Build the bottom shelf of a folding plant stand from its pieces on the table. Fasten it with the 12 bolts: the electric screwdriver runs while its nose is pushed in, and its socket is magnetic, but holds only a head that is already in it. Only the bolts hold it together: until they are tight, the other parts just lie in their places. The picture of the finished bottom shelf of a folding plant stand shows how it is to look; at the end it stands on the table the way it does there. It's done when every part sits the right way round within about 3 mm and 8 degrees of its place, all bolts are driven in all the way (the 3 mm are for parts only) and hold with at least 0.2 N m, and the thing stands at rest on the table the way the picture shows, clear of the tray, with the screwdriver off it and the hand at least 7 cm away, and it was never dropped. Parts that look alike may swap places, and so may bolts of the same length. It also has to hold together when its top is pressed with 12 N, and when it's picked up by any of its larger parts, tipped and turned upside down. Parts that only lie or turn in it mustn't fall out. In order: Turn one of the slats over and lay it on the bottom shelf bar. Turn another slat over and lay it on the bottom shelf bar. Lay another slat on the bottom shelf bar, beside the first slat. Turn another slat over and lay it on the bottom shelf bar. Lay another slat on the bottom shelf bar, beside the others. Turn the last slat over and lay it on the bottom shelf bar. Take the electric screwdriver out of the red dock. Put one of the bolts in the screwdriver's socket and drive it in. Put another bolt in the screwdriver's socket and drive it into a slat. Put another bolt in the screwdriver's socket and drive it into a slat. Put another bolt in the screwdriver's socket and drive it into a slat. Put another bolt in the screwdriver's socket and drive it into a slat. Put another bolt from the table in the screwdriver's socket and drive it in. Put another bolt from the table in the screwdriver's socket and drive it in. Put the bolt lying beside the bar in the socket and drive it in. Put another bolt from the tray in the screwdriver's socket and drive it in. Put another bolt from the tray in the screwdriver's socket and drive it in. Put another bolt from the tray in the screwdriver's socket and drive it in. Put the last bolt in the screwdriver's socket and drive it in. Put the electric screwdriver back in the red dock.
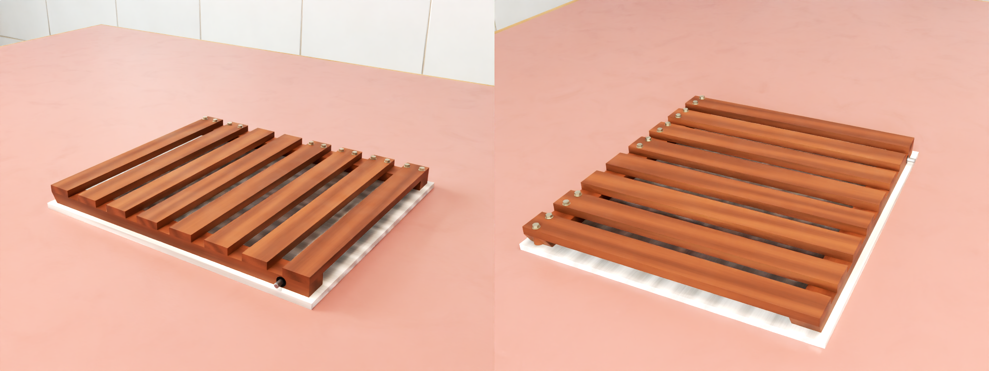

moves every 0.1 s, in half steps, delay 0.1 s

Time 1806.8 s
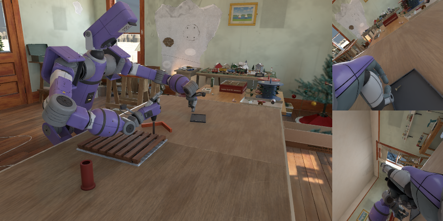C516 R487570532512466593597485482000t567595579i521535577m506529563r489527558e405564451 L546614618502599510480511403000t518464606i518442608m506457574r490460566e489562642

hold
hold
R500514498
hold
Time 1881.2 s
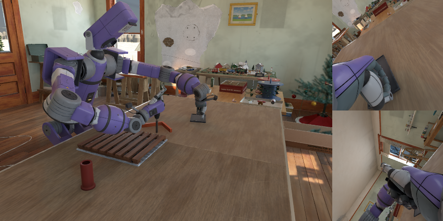C516 R489566530501464593599486493000t567595580i521534577m505529563r489527558e409559451 L556617587499600494483494402000t518460606i519448607m507456563r490458556e499552616

Lm500499500
hold
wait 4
Lt501494497
Lt501489494i501509495m500501501r500500501
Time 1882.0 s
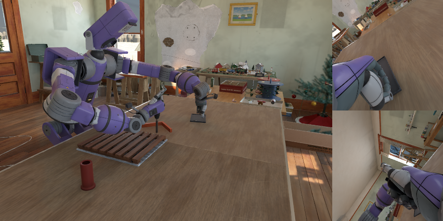C516 R489566530501465593599486493000t567595580i521534577m505529563r489527558e409559451 L556615587499600495483494402000t518460606i519448607m507455563r490457556e499551616

Lt502485490i503513491
hold
Lt503484490i501515490m500500499
Lr500500499
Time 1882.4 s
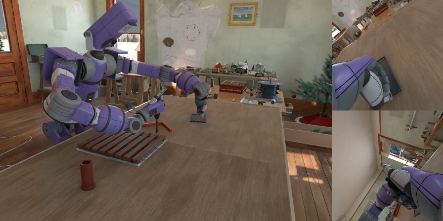C516 R489566530501464593599486493000t567595580i521534577m505529563r489527558e409559451 L556615587499600495483494402000t517460606i520448608m507456564r490457557e499551616

hold
hold
hold
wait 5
R500502502 L500488500
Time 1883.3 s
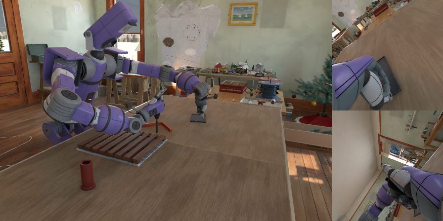C516 R489566530501465593599486493000t567595580i521534577m505529563r489527558e409559451 L556615587499600495483494402000t517460606i519448608m507455563r490457556e499551616

R500506502 L500474500
R500508500 L498466500500512500500
R500510500 L494466500500526502500e500474530
R500512502 L494472496500534502500
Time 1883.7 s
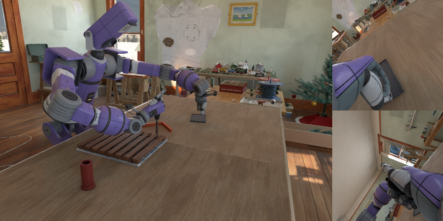C516 R489567530501465593599486493000t567595580i521534577m505529563r489527558e410560451 L556611587499600495480495402000t517460606i519448608m507455563r490457556e499549618

R500514500 L494486494500536500500
R500516500 L494492494500538500500
R500516500 L494494494500538500500
L494494494498538500500
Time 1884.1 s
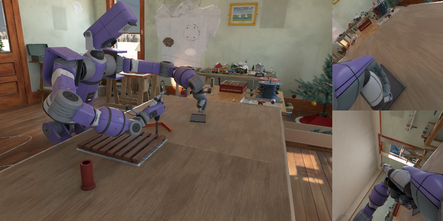C516 R489569530501465594599485493000t567595580i521535577m505529563r489527558e410560452 L554606586497600495452495412000t517460606i519448608m507455563r490457556e499546625

Rr500501498 L494494494498538500500
R502512498 L494492494500538500500
L494492494500538500500
L496492494500538502500e492486527
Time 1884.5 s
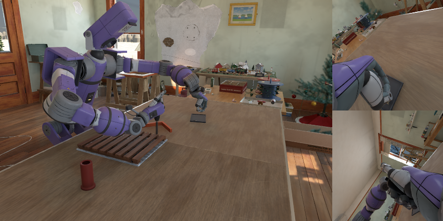C516 R489569530501466594599485494000t567595580i521535577m505529563r489527558e410560452 L553605584496600496429495430000t517460606i519448608m507455563r490457556e497545631

R500512498 L496492494500538502500
L494492494500538500500
L494492496498538500500
L494492494498538500500
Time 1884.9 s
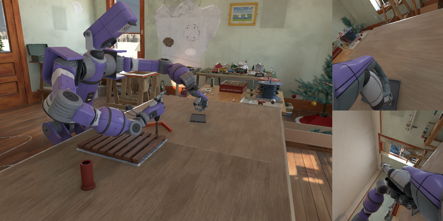C516 R489570530501466594599485494000t567595580i521535577m505529563r489527558e410560452 L552603583495600498414494449000t517460606i519448608m507455563r490457556e495543637

L494492494500538500500
R500512498 L494492494500536500500
L496492494500538500500
R502512498 L494494494500538500500e490490523
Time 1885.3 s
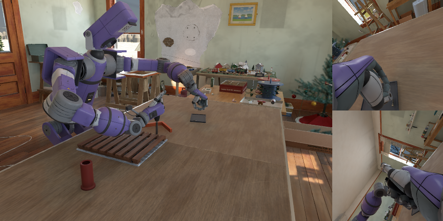C516 R489570530501466594599485494000t567595580i521535577m505529563r489527558e410560452 L550601582494600499402494479000t517460606i519448608m507455563r490457556e493542643

Re506504502 L494494494498538500500
R500512496504500502500 L495492492498538500500
L496492494500538500500
L494494494500538502500
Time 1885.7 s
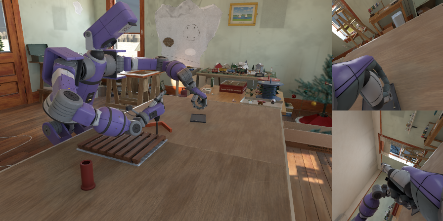C516 R489570530501466594599485494000t567595580i521535577m505529563r489527558e411560452 L549599581495600500400495504000t517460606i519448608m507455563r490457556e490540648

L494492494500538502500
L495492492500538500500
L494492494500538500500
R500512496 L494492496500536500500
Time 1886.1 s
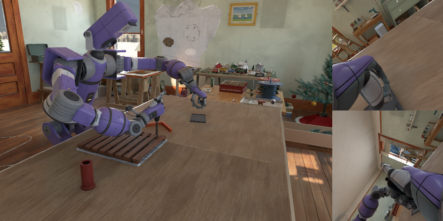C516 R489570530501466594599485494000t567595580i521535577m505529563r489527558e411560452 L548598579495600502407494535000t517460606i519448608m507455563r490457556e489540651

L494492494498538500500
R500512498 L494494494500538500500
L494494494500538500500
R500512498 L493492491500538496500
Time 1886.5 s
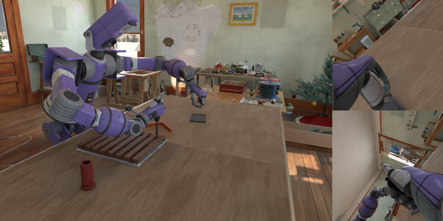C516 R489570530501466594599485494000t567595580i521535577m505529563r489527558e411560452 L546596578496600504420495560000t517460606i519448608m507455563r490457556e487540653

L493492491503536492500
R500512498 L491494491505536490500
L489494489503536488500
L487494489503534484500
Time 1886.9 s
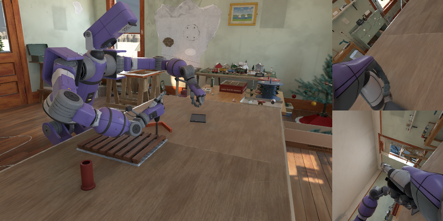C516 R489570530501466594599485494000t567595580i521535577m505529563r489527558e411560452 L545594576503600506439497579000t517460606i519448608m507455563r490457556e487540654

R500512498 L487494489506532480500e493494510
L487496489506530478500
L487496491506530478500
L485498491506530478500
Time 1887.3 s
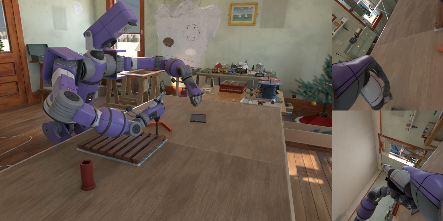C516 R489570530501466594599485494000t567595580i521535577m505529563r489527558e411560452 L543593574518598507457502590000t517460606i519448608m507455563r490457556e485539656

L485496489504530478500
L485496489504530478500
L485494489506530478500
L485494489506532478500t504484489
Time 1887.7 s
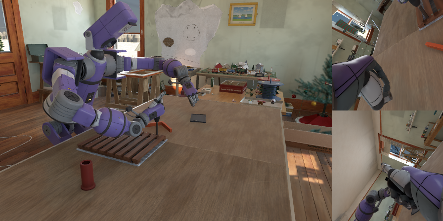C516 R489571530501466594599485494000t567595580i521535577m505529563r489527558e411560452 L539591572537593504482503598000t517460606i519448608m507455563r490457556e484540658

L487496491506530478500
L487496491504530478500
Rr500501498 L487496491506530478500
L487496491506530478500
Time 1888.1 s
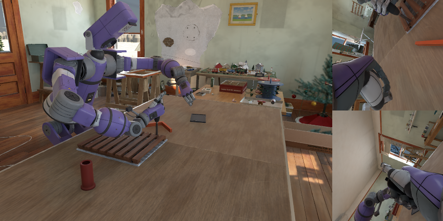C516 R489571530500466594599485494000t567595579i521535577m505529563r489527558e411560452 L537590569553585497505500600000t517460606i519448608m507455563r490457556e482540660

L487496491506530478500
L487496491504530480500
L487496491504530478500e496494506
L487496491506532478500
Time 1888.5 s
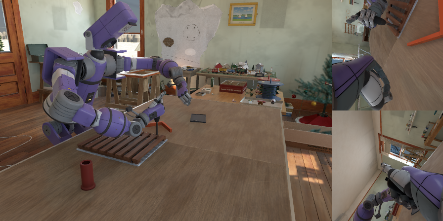C516 R489571530500466594599485494000t567595579i521535577m505529563r489527558e411560452 L534589567564576487527494596000t517460606i519448608m507455563r490457556e480540661

L489496491506530478500
L489498491506530478500
L489498491506530478500
L489496491504530478500
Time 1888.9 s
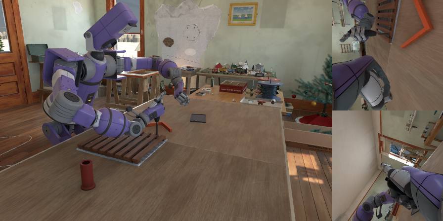C516 R489571530500466594599485494000t567595579i521535577m505529563r489527558e411561452 L532587565571565474546484587000t517460606i519448608m507455563r490457556e480540663

L489496491504530478500
L490496493503524482500
L494498494503518486500
L496500496503512492500
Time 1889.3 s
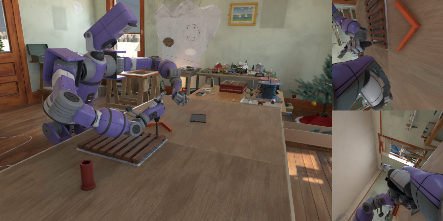C516 R489571530501466594599485494000t567595579i521535577m505529563r489527558e411561452 L530586563574555461559474576000t517460606i519448608m507455563r490457556e479540664

L500500498
hold
hold
hold
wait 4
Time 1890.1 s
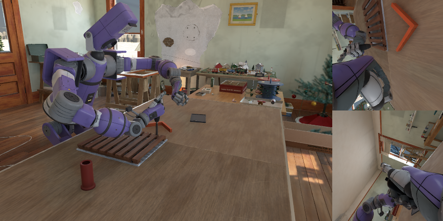C516 R489571530501466594599485494000t567595579i521535577m505529563r489527558e411561452 L529586562574554459561472574000t517460606i519448608m507455563r490457556e479540663

R500506496502498502500
R500502496502496502500
R500500496502496502500
R500498498502496502500
hold
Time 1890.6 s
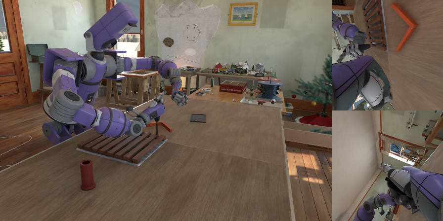C516 R489570530498465594599485496000t567595579i521535577m505529563r489527558e411560452 L529586562574554459561472574000t517460606i519448608m507455563r490457556e479540663

hold
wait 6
R500498498
R500494500
R500492500
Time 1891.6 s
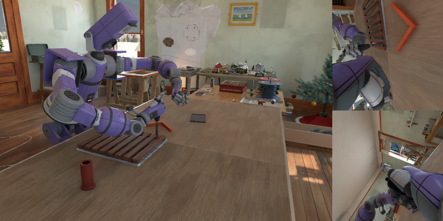C516 R489569530498465594599486497000t567595579i521535577m505529563r489527558e411560452 L529586562574554459561472574000t517460606i519448608m507455563r490457556e479540664

hold
hold
hold
hold
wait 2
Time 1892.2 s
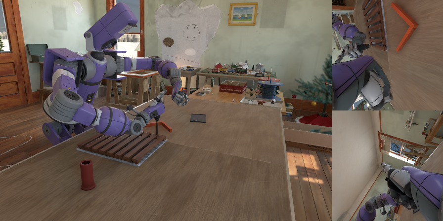C516 R489569530498465593599486497000t567595579i521534577m505529563r489527558e411559452 L529586562574554459561472574000t517460606i519448608m507455563r490457556e479540664

hold
hold
hold
hold
hold
hold
hold
hold
hold
hold
Lt504484489
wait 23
R500494500
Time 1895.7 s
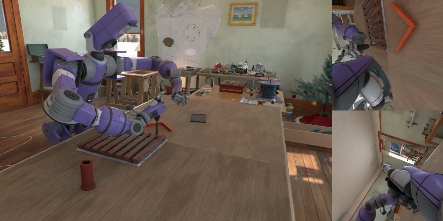C516 R489569530498465593599486497000t567595579i521534577m505529563r489527558e411559452 L529586562574554459561472574000t518460606i519448608m507455563r490457556e479540663

R500482500e500486498
R504462502500500500500
R512442505502500500500
R531434512506500502500
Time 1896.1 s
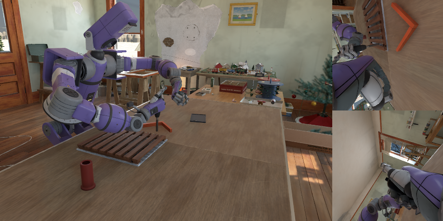C516 R490563530498464593599486497000t567595579i521534577m505529563r489527558e411557451 L529586562574554459561472574000t518460606i519448608m507455563r490457556e479540663

R559440521512502505500
R576452528516504505500e560502531
R584456531518504505500
R582456530515504507500
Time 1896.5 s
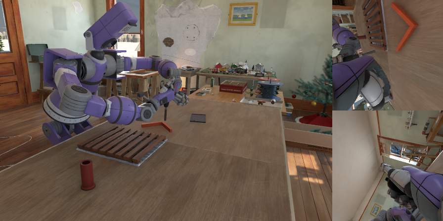C516 R503551535500455589599489495000t567595579i521534577m505529563r489527558e419555454 L530586562574554459561472574000t518460606i519448608m507455563r490457556e479540663

R582458530515506507500
R584456531517506507500
R582458530517506507500
R582458530517506507500e558496557
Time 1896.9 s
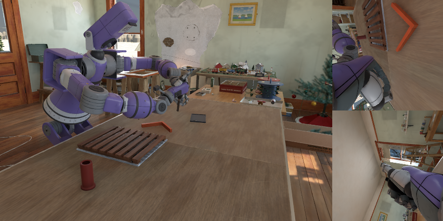C516 R518542540504446584599494492000t567595579i521535577m505529563r489527558e432557464 L529586562574554459561472574000t518460606i519448608m507455563r490457556e479540663

R582456530517504507500
R580454530517504507500
R582454530517506509500
R578460528515506509500
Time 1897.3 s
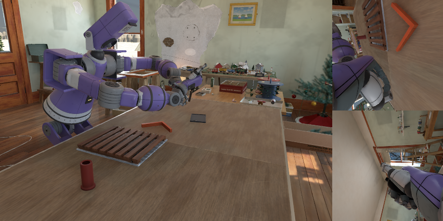C516 R538531547509434575599501489000t567595580i521535577m505529563r489527558e445555478 L530586562574554459561472574000t518460606i519448608m507455563r490457556e479540663

R570468527515504507500
R554490528512504505500
R528518528506504504500
R510534525
